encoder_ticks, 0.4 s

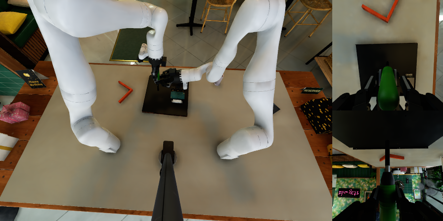R joints 16 46 -3 122 -109 64 -11, 432 75 162, 8 94 -34, -100 9 0, 31. L joints 45 25 16 95 -5 62 -113, 432 88 208, 1 3 -100, 100 -9 1, 55. Camera -98 3 805, 45 2 -89, 5 -100 0
2231,2575,2014,3439,813,2773,1921,31,2566,2327,2230,3132,1991,2752,760,55

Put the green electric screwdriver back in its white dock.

2231,2574,2014,3439,814,2774,1920,1,2569,2307,2233,3101,1998,2803,754,55
